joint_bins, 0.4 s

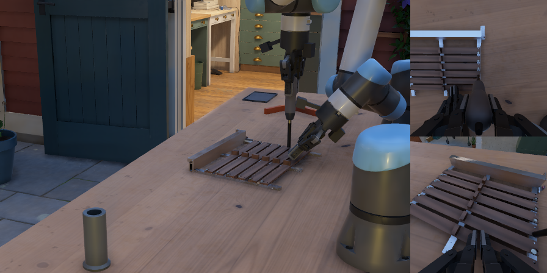R joints 56 26 139 198 115 -146, 307 1 39, 63 18 -76, 26 -97 -1, 6. L joints 48 16 95 111 90 39, 354 -100 186, 0 1 -100, -14 -99 -1, 34. Camera 13 1418 513, 35 -89 -29, -93 -37 1

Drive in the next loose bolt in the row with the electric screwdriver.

128 128 128 128 128 128 24 128 125 123 120 128 128 72
